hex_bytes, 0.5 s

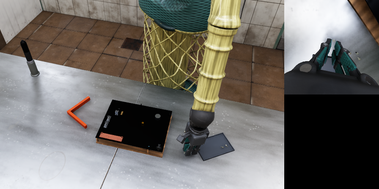R 198 980 609, -5 100 0, -22 -1 98, 13. Base. Camera 1762, 0 73 69, 100 0 0

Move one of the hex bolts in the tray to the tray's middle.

7FD8007A1800800800E21800800800
